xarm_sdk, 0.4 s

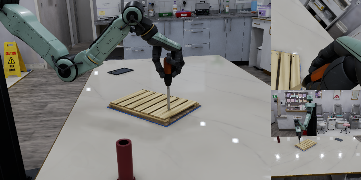R 756 -3 176, 4 -3 -100, 87 49 2, 19, tips 20 36 148, 31 72 149, 8 76 150, -14 52 67. Base. Camera 870 -999 445, -23 92 -32, 97 22 -5
arm.set_servo_cartesian([755.8, -3.1, 175.5, 179.0, 2.8, 119.2])
arm.set_gripper_position(142)
arm.move_thumb(19.6, 35.8, 148.4)
arm.move_index(30.9, 72.4, 149.2)
arm.move_middle(8.4, 75.8, 149.5)
arm.move_ring(-14.2, 52.2, 67.5)
base.move(0.0, 0.0, 0.0)

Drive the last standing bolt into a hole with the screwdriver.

arm.set_servo_cartesian([755.5, -2.9, 170.8, 179.0, 2.8, 119.2])
arm.set_gripper_position(29)
arm.move_thumb(24.5, 74.4, 132.0)
arm.move_index(26.8, 52.0, 141.2)
arm.move_middle(7.1, 56.6, 140.5)
